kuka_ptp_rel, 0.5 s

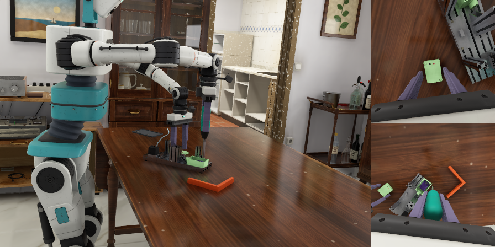R joints 95 15 -98 74 -84 84 -122, 532 -57 958, 1 0 -100, 1 -100 0, 37. L joints 72 46 -98 97 -107 68 9, 458 218 790, 5 -4 -100, -72 -69 -1, 64. Torso joints 396. Base. Camera 319 -1540 1292, 9 97 -21, 99 -8 7

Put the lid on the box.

R: PTP_REL {A1 1.74, A2 15.96, A3 -0.10, A4 10.93, A5 -0.41, A6 1.00, A7 -5.04}
R: GRIP(0.4)
L: PTP_REL {A1 -1.70, A2 -1.08, A3 -0.52, A4 -2.35, A5 -0.77, A6 -1.78, A7 -0.74}
L: GRIP(23.9)
SET_torso({t1 5.1})
